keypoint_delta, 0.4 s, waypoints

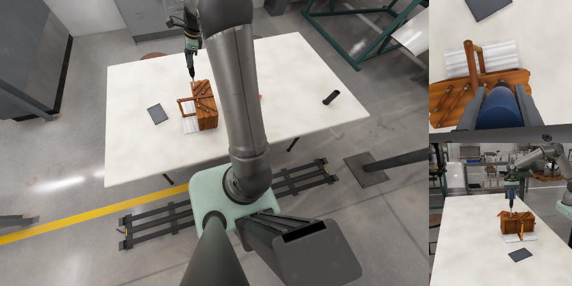R -123 472 635, -26 97 -3, -14 0 99, 34. Base. Camera 805, 0 91 40, 100 0 0

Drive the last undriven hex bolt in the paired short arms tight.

R500504500499500510501500490
